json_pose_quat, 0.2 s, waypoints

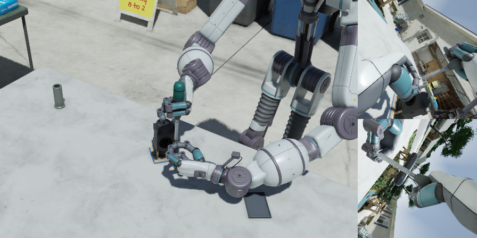R 797 48 326, 98 -18 1, 18 98 4, 0, tips 48 76 129, 29 48 84, 7 47 83. L 719 65 156, -17 -98 14, -98 18 7, 0, tips 24 -51 133, 28 -66 135, 9 -56 79. Base. Camera 1482 913 1112, -54 -59 -60, -76 64 5
{"right": {"position": [0.797, 0.048, 0.326], "rotation": [0.709, 0.079, 0.699, -0.049], "gripper": 0.000, "thumb": [0.048, 0.076, 0.129], "index": [0.029, 0.048, 0.084], "middle": [0.007, 0.047, 0.083]}, "left": {"position": [0.719, 0.065, 0.156], "rotation": [0.594, 0.438, -0.487, 0.467], "gripper": 0.000, "thumb": [0.024, -0.051, 0.133], "index": [0.028, -0.066, 0.135], "middle": [0.009, -0.056, 0.079]}, "base": [0.000, 0.000, 0.000]}

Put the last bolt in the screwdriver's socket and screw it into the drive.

{"right": {"rotation": [0.705, 0.080, 0.703, -0.048], "thumb": [0.047, 0.079, 0.126], "index": [0.030, 0.055, 0.073], "middle": [0.007, 0.055, 0.073]}, "left": {"position": [0.719, 0.063, 0.160], "thumb": [0.024, -0.057, 0.129], "index": [0.028, -0.063, 0.134]}}
